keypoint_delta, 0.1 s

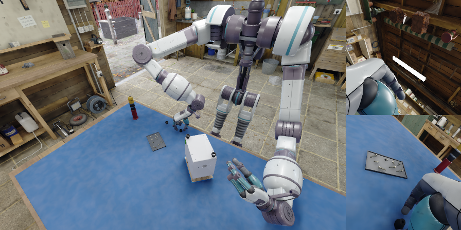R 15 817 830, 0 100 0, -99 0 11, 19, tips 22 30 153, 23 86 154, 8 54 93. L 202 541 348, -45 -35 82, 63 52 57, 19, tips 21 -31 153, 22 -86 155, 9 -54 92. Base. Camera 843, -3 64 77, 100 5 0

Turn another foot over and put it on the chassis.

R501502501495501500504501499t500500500i500500500m500500500 L500500500t500500500i500500500m500499500 B500500500
